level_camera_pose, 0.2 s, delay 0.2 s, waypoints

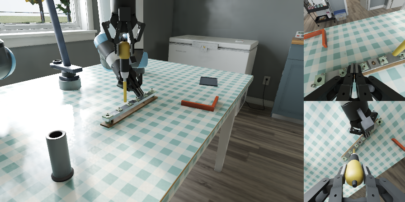R -86 102 673, 1 100 -1, 98 0 21, 36. L -45 287 771, 59 63 -51, -72 11 -69, 2. Camera 342, 1 39 92, 100 -3 0
R479525418501600499598500521036 L489572443559563449428511431002

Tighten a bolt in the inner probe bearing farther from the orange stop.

R481527421500600500598500521024 L489573443559563449428512431006
